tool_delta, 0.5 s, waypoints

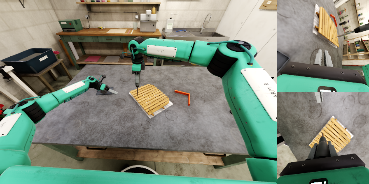R -5 362 503, 0 100 1, 12 -1 99, 34. L -183 533 543, 89 45 -12, 27 -71 -65, 10. Base. Camera 599, 0 69 72, 100 0 0

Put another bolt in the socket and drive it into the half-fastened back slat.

R466497527501500500490 L500475476537490391500
